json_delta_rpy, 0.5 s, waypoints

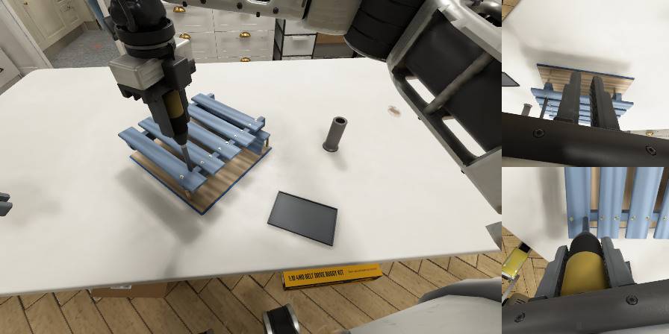R 449 29 226, 0 1 -100, 77 -64 0, 36. L 375 302 185, 25 -43 -87, 86 51 0, 12. Base. Head -15 49. Camera 115 -20 460, 64 -17 -75, -26 -97 0

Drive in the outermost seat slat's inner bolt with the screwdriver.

{"right": {"position": {"x": 0.2, "y": 1.0, "z": -6.2}, "rotation": {"roll": -0.3, "pitch": 0.0, "yaw": 0.0}, "grip": 0.18}, "left": {"position": {"x": 0.1, "y": 0.1, "z": -0.2}}, "head": {"pan": 0.1, "tilt": 0.0}}
